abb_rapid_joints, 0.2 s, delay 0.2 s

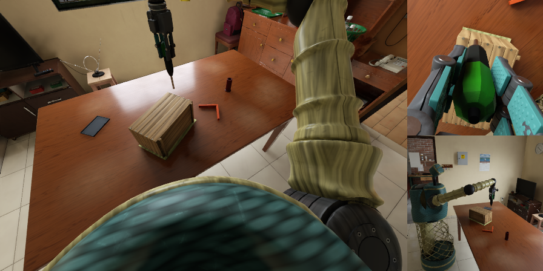R joints 117 26 74 83 -66 -90 102, 818 -53 378, 0 1 -100, -75 -66 0, 31. Torso joints 598. Base. Head -16 54. Camera 121 -21 676, 56 -17 -81, -28 -96 0
MoveAbsJ [116.8,26.2,74.4,82.9,-65.8,-90.0,101.9], vmax, fine, tool0;
g_MoveTo 31.3;
Set_torso [597.6];
Set_base [0.0,0.0,0.0];
Set_head [-16.5,54.0];

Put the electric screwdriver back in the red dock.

MoveAbsJ [114.7,22.4,74.5,77.5,-66.5,-89.6,100.0], vmax, fine, tool0;
g_MoveTo 21.6;
Set_torso [596.4];
